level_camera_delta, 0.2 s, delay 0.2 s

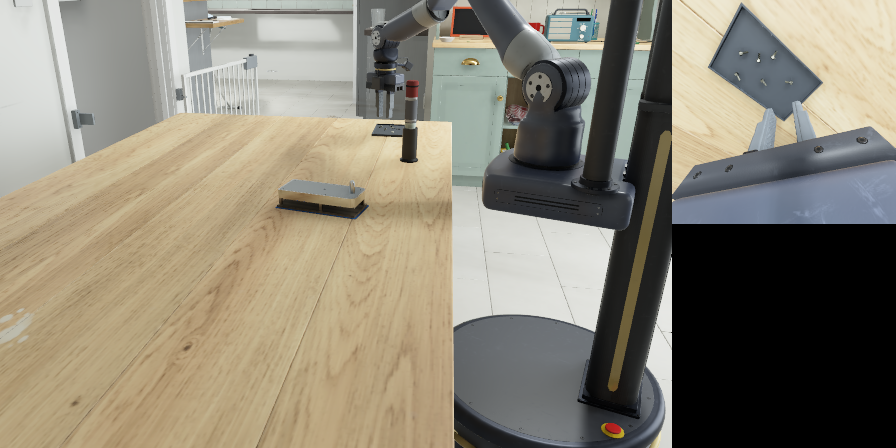R 147 364 1779, 1 100 0, 74 -1 -68, 25. Base. Camera 429, 0 38 93, 100 0 0

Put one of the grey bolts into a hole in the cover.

R517523544500473501500 B500500500
